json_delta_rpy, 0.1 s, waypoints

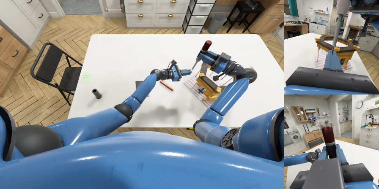R 548 -319 376, 63 77 0, 77 -63 1, 29. L 551 -304 217, 18 -98 -10, -98 -18 0, 2. Base. Head 0 64. Camera 93 0 826, 44 0 -90, 0 -100 0

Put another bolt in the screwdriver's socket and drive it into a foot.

{"right": {"position": {"x": -0.3, "y": 0.0, "z": 0.6}, "rotation": {"roll": 0.1, "pitch": -0.1, "yaw": -0.2}, "grip": 0.00}, "left": {"position": {"x": 0.0, "y": -0.4, "z": -0.1}, "rotation": {"roll": 0.1, "pitch": -0.4, "yaw": 0.0}, "grip": 0.00}, "base": {"forward": 0.0, "left": 0.4, "turn_left": 0.0}, "head": {"pan": 0.2, "tilt": 0.0}}
